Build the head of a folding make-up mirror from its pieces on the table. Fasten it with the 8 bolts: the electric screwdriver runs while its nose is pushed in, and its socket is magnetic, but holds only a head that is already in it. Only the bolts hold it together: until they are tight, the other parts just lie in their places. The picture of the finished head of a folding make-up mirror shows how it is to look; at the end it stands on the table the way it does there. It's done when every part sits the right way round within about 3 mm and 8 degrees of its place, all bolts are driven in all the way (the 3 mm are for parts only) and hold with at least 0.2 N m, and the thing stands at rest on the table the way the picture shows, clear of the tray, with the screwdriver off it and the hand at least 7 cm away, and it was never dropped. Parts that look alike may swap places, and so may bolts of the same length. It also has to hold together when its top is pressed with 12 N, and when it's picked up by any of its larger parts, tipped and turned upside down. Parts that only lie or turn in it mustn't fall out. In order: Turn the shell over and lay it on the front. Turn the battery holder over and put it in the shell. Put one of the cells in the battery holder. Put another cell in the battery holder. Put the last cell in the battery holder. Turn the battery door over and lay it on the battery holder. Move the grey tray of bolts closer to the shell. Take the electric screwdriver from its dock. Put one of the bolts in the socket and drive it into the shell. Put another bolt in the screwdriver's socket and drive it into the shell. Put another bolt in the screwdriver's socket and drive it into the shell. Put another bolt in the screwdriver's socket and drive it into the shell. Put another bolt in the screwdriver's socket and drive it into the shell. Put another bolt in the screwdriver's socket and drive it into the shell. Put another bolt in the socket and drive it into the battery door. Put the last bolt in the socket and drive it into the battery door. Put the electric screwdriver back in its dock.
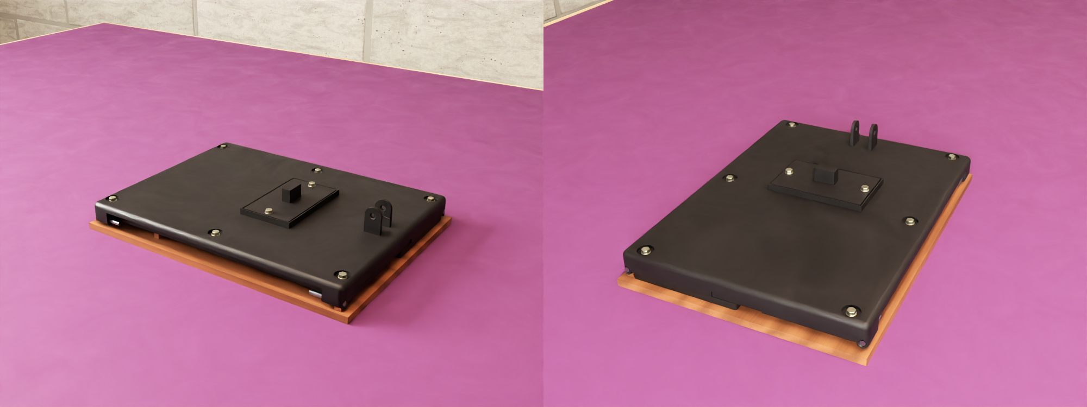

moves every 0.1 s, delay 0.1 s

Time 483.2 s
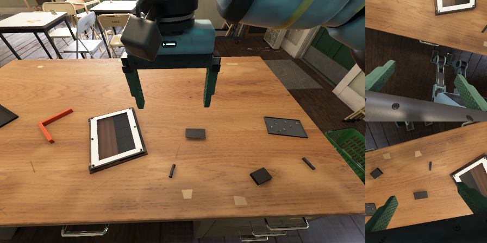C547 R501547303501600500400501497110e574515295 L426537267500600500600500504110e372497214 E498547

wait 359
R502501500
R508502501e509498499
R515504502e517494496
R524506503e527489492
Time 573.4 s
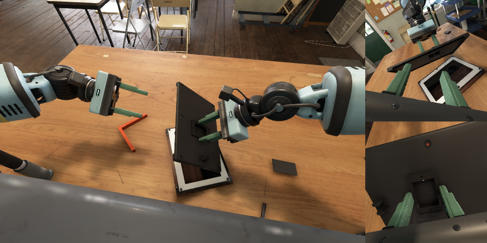C554 R519601311438578508498488599049e612523276 L477581322595526485470570435054e373548275 E509554

R499519494499495476500 L491505500529510506500
R499519494499495476500 L491505500529511506500
R499517494499495477500e449482515 L491503500528512505500
R500518494499495477500 L490504500527513505500
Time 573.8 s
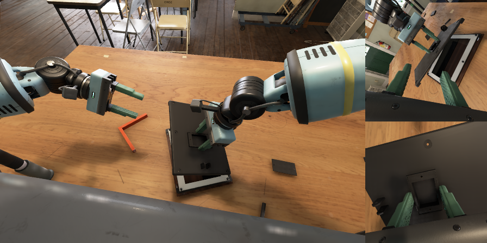C554 R518610308470595504487492599049e591513284 L473584322590541486456587477054e372547274 E509554

R500519494498495480500 L490504500527514505500
R499521495498496485500 L491505499527514506500
R500521497499497491500 L491505499526515506500
R500520499500499495500 L491504499525517506500
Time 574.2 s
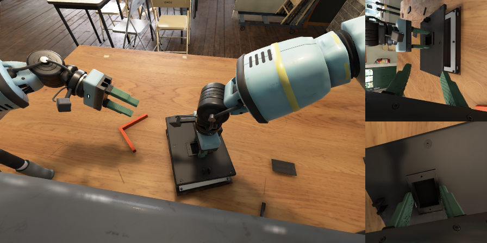C554 R518620306497600500479499598049e575516288 L469586322583555487449583524054e371546273 E509554

R500516500e497516505 L491504499525518506500
R500511499 L490504500524518506500e499496499
R500506500500500500500e504509502 L490504500523519506500
L490503500523520506500e500496500
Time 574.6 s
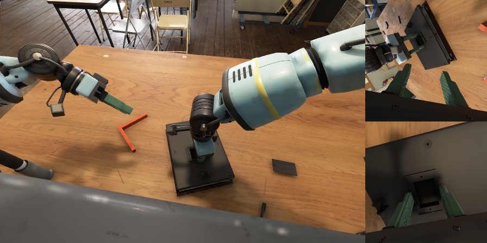C554 R518626306500600500479500598049e574521290 L465587321573567489455561565054e371545272 E509554

L490505499522521506500
L490502500521522506500
L489507499519523507500
R500499500 L490504501519523507500
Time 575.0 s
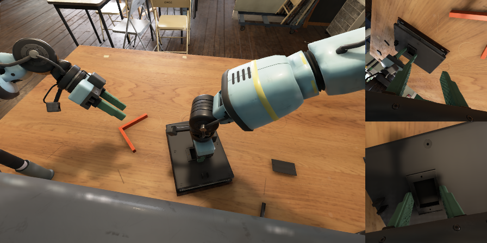C554 R518626306500600500479500598049e574521290 L460589321563577490477531592054e371544273 E509554

L490504500519524507500
L490504500518525507500
L490503500517525507500
L490503500516525507500e501495502
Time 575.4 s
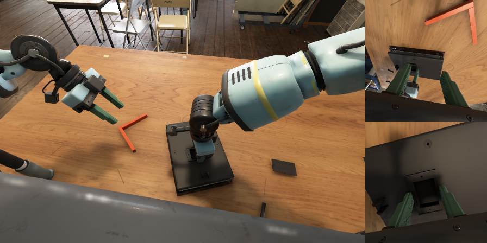C554 R518626306500600500479500598049e574521290 L455591321550586492512502599054e371543273 E509554

L489503500514526508500
L489502500513527508500
L489502500513528508500
L489503500512528508500
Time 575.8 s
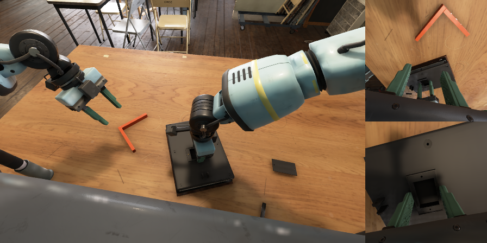C554 R518626306500600500479500598049e574521290 L451592321539592494547487587054e372542274 E509554

L489503500510528508500
L489503499509528508500
L489503499509528508500
L489503500508529509500e502496504
